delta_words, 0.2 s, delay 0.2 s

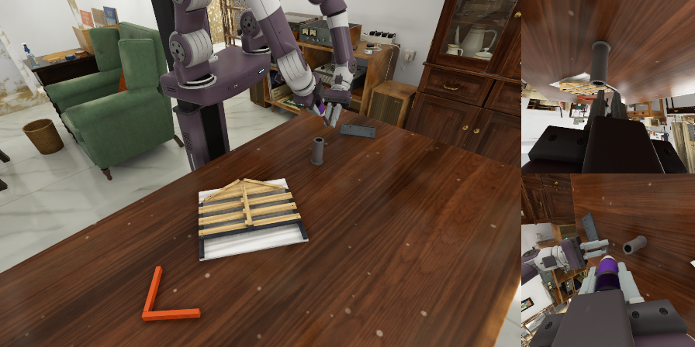R 160 398 827, 42 75 51, -36 65 -66, 35. L 229 512 914, -32 70 -64, 85 -8 -52, 14. Base. Camera 1423, -3 63 78, 100 5 0

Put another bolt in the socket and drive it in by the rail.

R left 10 up 17 near 16 cw 1 close 35 L right 12 down 7 away 12 tipaway 3 ccw 1 tipright 2
